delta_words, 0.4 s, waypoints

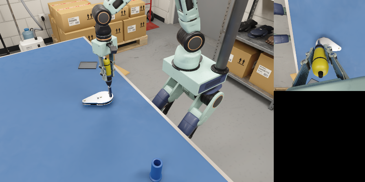R -131 576 809, 1 100 -1, -66 0 -75, 33. Camera 752, 1 64 77, 100 -1 0

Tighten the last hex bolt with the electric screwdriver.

R right 1 down 7 near 1 tipleft 1 close 33
